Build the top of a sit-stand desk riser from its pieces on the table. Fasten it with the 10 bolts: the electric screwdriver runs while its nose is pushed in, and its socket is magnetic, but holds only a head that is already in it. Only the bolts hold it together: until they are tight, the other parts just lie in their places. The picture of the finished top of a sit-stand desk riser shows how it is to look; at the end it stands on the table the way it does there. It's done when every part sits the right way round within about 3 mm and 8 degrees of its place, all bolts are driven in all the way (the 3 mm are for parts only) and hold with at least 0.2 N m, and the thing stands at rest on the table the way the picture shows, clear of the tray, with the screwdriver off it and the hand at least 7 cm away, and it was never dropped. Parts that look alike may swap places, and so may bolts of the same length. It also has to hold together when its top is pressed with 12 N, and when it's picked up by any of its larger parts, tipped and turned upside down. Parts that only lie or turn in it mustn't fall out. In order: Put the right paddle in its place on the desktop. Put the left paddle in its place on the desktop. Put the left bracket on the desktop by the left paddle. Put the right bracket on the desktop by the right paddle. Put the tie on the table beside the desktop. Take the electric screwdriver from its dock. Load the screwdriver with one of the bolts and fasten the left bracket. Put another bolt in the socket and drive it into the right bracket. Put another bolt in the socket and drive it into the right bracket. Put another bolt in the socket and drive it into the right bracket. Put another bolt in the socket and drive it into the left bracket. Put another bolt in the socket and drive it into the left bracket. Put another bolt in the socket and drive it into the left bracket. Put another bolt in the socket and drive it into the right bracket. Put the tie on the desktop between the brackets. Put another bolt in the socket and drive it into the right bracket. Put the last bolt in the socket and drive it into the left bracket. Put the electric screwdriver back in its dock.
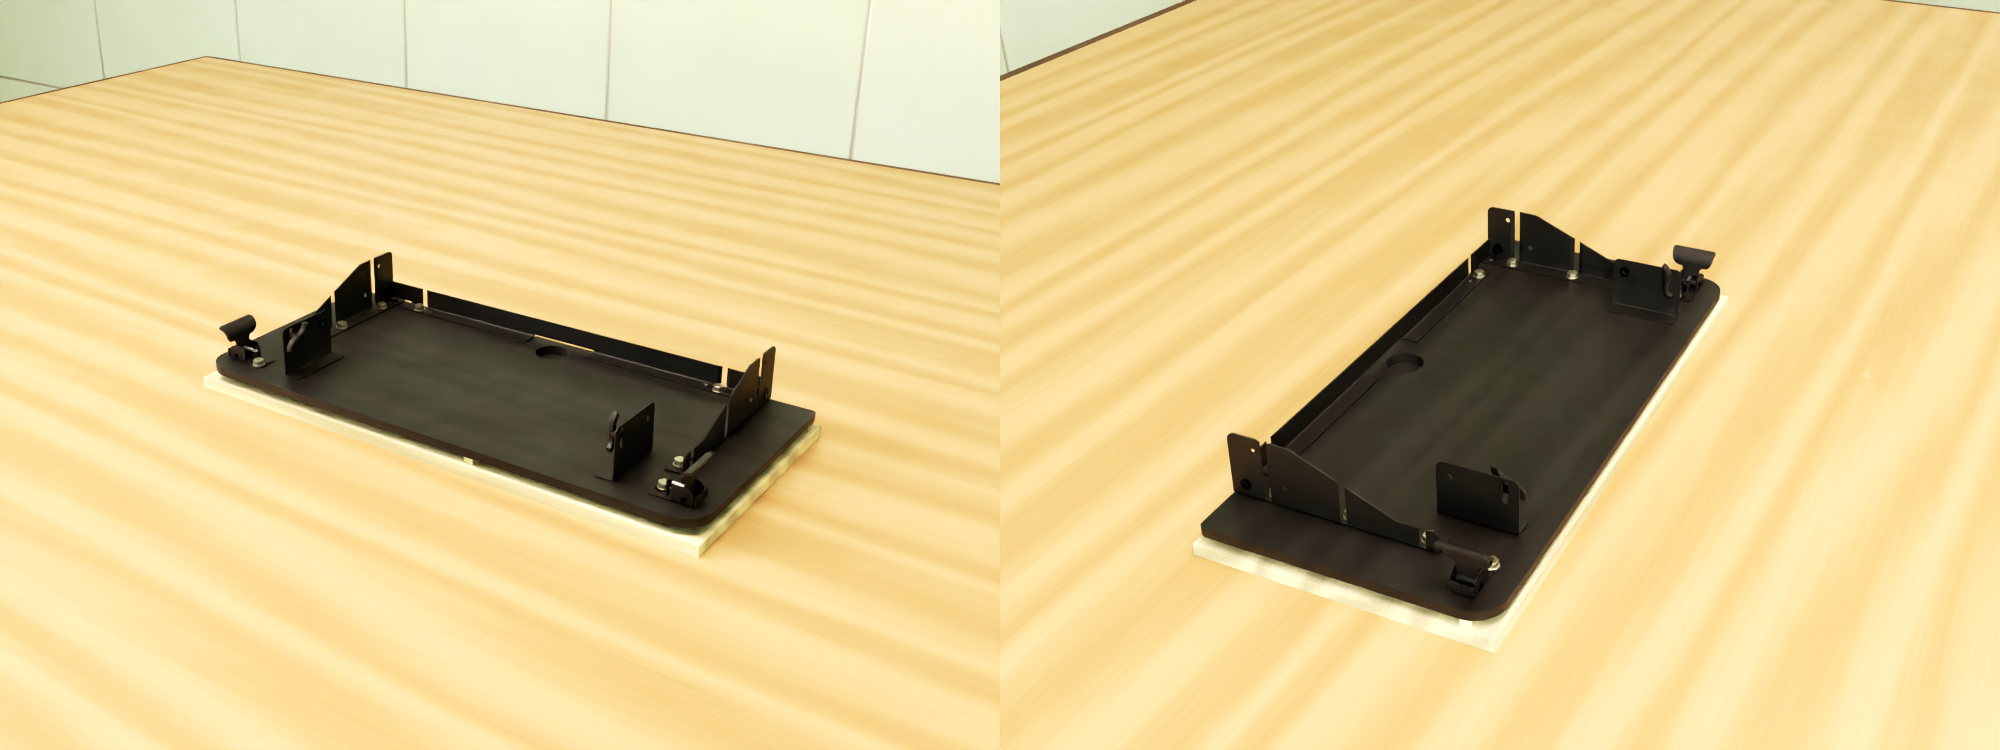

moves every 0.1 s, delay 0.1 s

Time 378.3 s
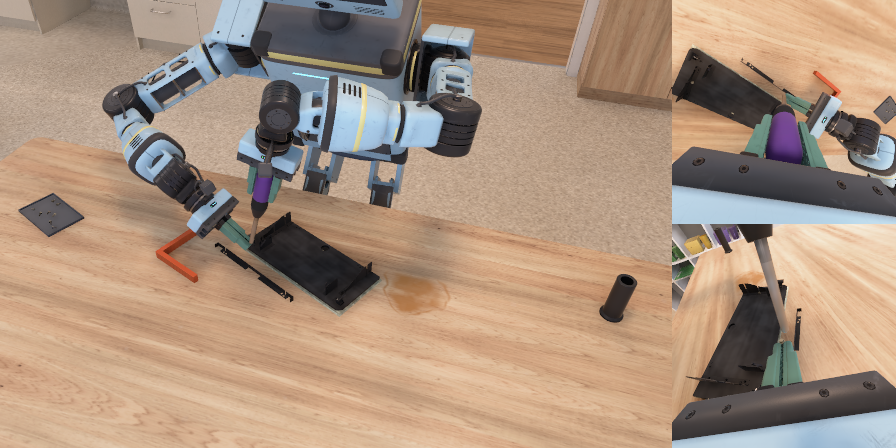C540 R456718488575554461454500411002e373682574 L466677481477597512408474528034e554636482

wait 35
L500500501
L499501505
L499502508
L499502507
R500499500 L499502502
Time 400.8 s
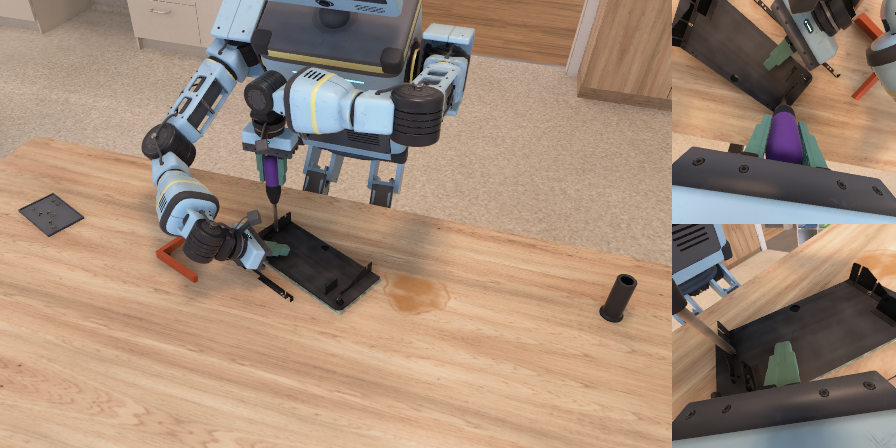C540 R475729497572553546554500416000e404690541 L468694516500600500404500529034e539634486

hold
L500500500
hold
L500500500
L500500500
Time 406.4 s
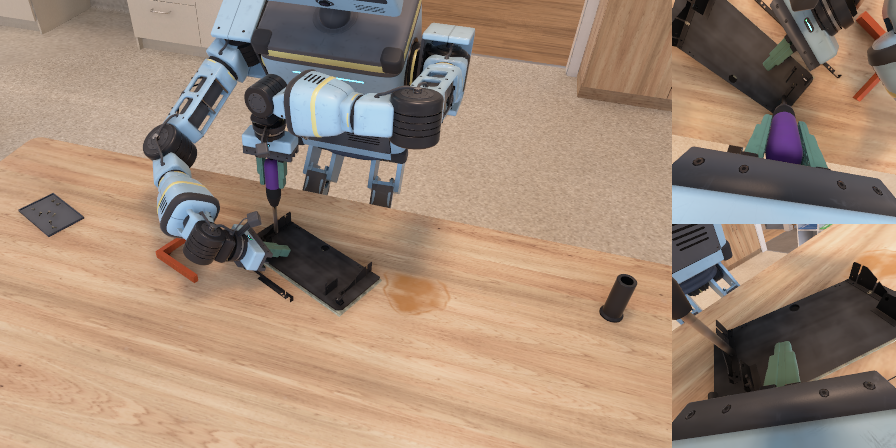C540 R475730497572552546554499416000e405691541 L468696516500600500404500529034e539635486

hold
hold
L500504500
hold
hold
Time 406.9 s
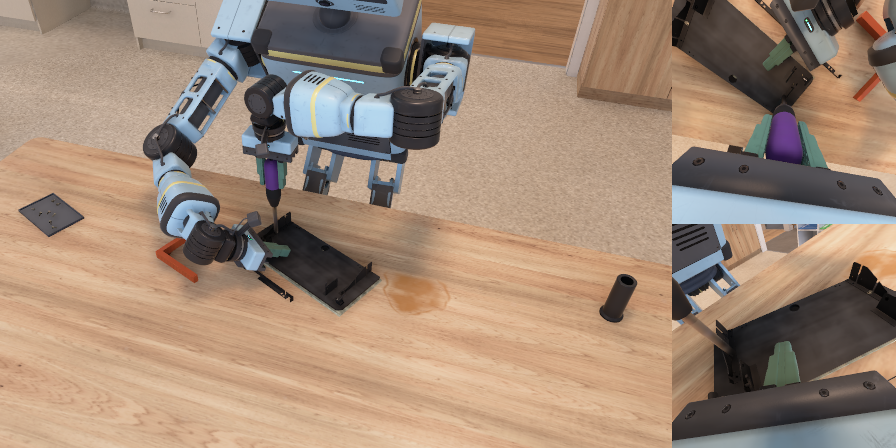C540 R475730497572552546554499416000e405691541 L468696516500600500404500529034e539635486

L500504500
hold
hold
L500504499
hold
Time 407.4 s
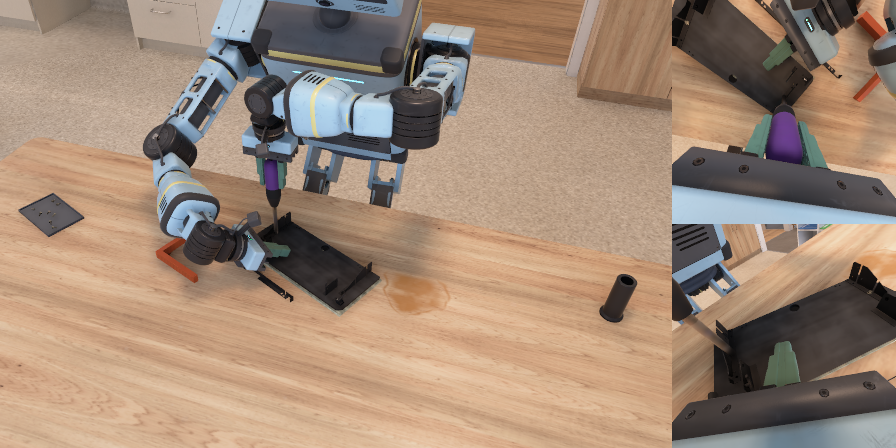C540 R475730497572552546554499416000e405691541 L468696516500600500404500529034e538635486

hold
L500505500
hold
L500504500
R500500500500500500500 L500499499
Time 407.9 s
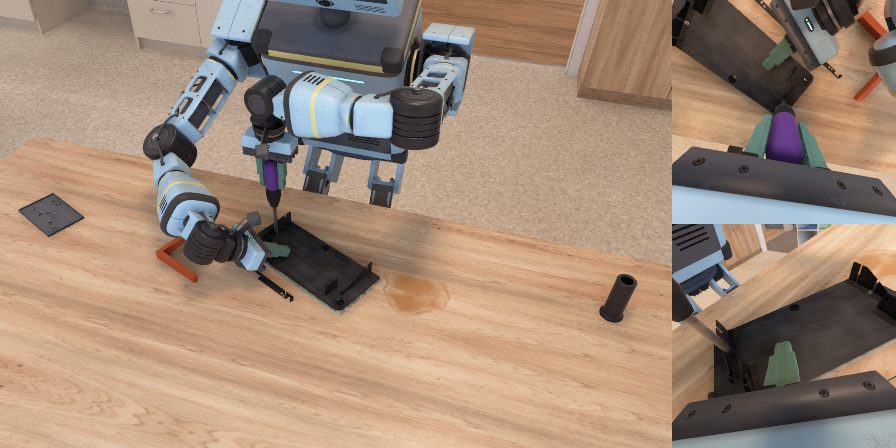C540 R475730497572552546554499416000e405691541 L468697516500600500404500529034e538636486

hold
hold
hold
hold
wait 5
L500500500
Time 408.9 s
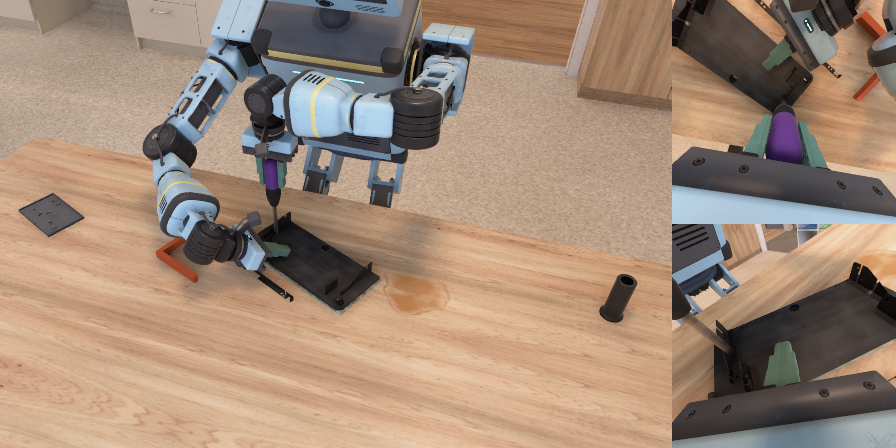C540 R475730497572552546554499416000e405691541 L467696515500600500404500529034e539635486

L499497500
L499497500
hold
hold
R500501500 L500497500
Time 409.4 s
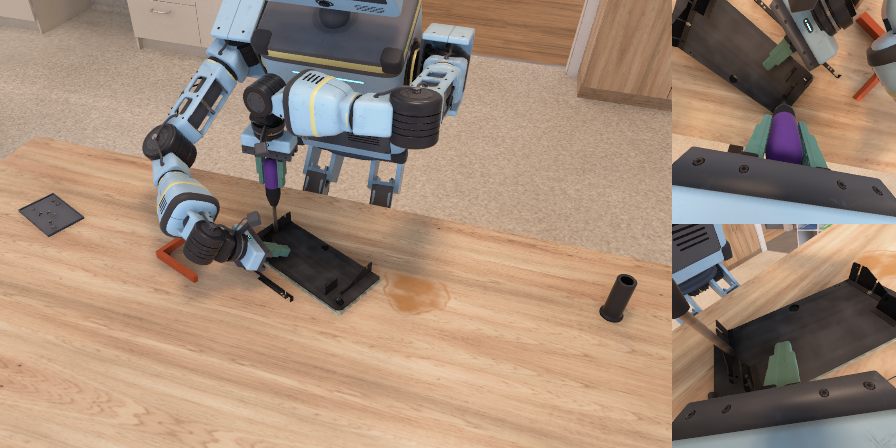C540 R475730497572552546554499416000e405691541 L467695515500600500404500529034e538635486

hold
R500501500
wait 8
L500498501
L500499501
L500500500
L501501500
hold
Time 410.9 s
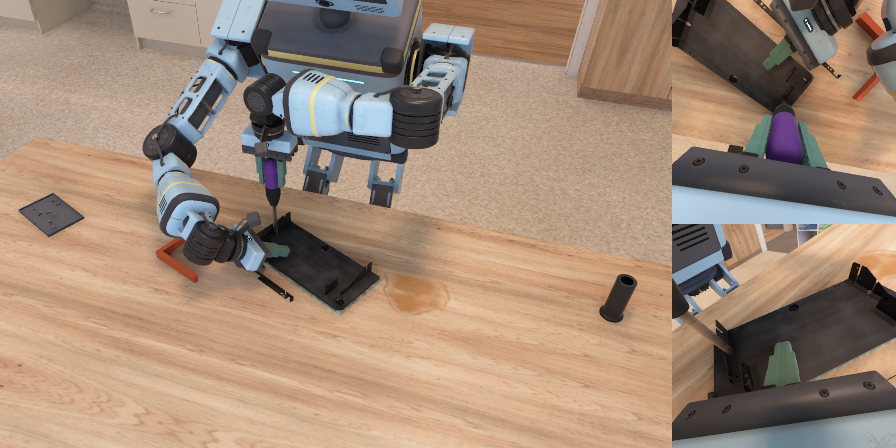C540 R475730497572552546554499416000e405691541 L467696516500600500404500529034e538635486

hold
L500501500
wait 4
L501502500
hold
L500502500
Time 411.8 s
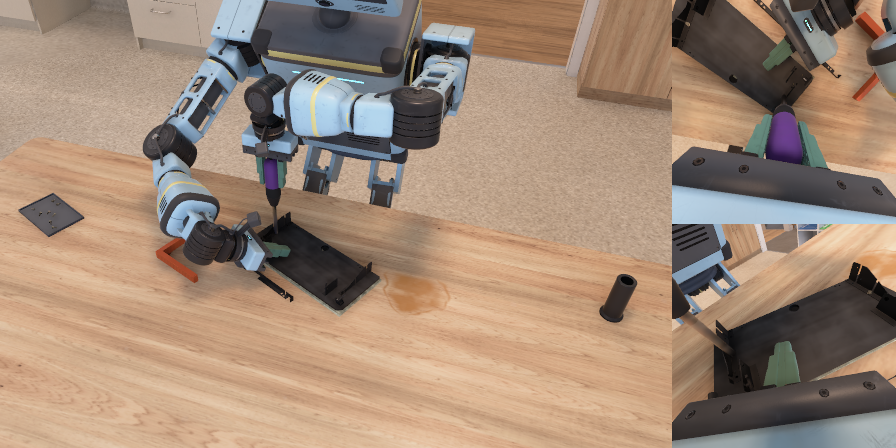C540 R475730497572552546554499416000e405691541 L468696516499600500404499529034e539635486

hold
hold
hold
L500502499
hold
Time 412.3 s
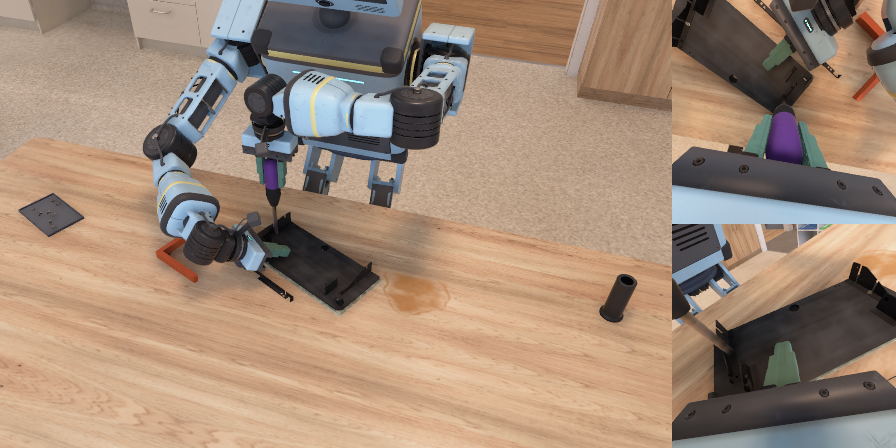C540 R475730497572552546554499416000e405691541 L467696516500600500404500529034e539635486

hold
L500502500
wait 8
L500500500
L500498500
L500496500
L500495500
